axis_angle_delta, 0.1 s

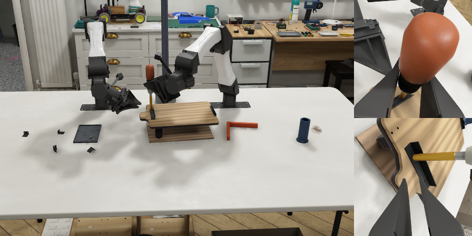R 301 -121 121, 2 82 -58, 15 57 81, 17. L 289 -76 209, -48 -74 -47, -84 54 1, 29. Camera 1876 -40 835, -90 5 -44, 5 100 0

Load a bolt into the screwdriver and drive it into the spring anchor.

right position: 0.0 0.0 0.0
left position: 0.1 0.0 -0.3; rotation: 0.62 0.79 0.03 0.5; gripper: 1.9
